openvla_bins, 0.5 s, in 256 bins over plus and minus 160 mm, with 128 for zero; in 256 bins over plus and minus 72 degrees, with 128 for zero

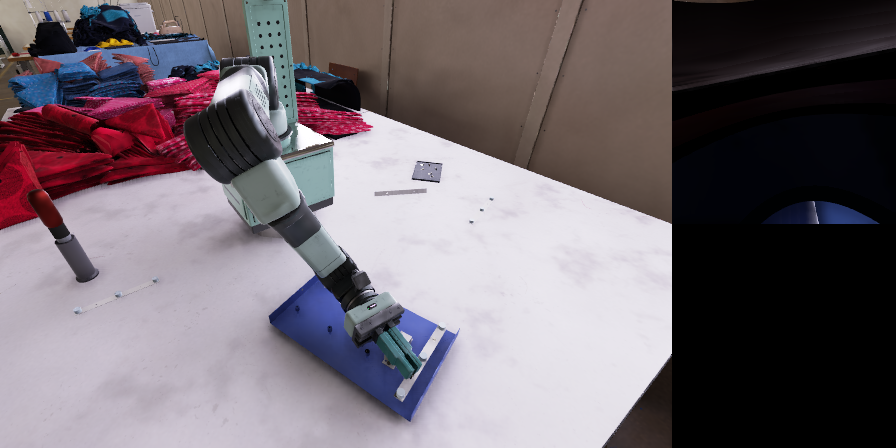R 118 228 532, 53 62 -58, 84 -33 42, 6. Camera 553, -3 -82 -58

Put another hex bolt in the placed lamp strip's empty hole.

128 131 130 128 128 128 10
